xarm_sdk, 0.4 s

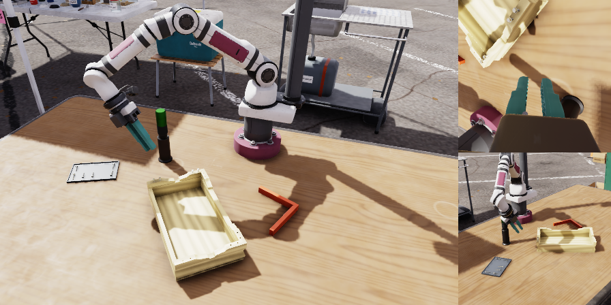R 284 -271 121, -4 52 -85, -19 -84 -51, 15. Camera 1044 201 688, -79 -23 -56, -29 96 2
arm.set_servo_cartesian([284.1, -270.9, 120.6, -149.3, 7.7, -7.8])
arm.set_gripper_position(160)

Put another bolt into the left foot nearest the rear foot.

arm.set_servo_cartesian([274.0, -359.6, 99.3, -156.1, -21.3, 8.1])
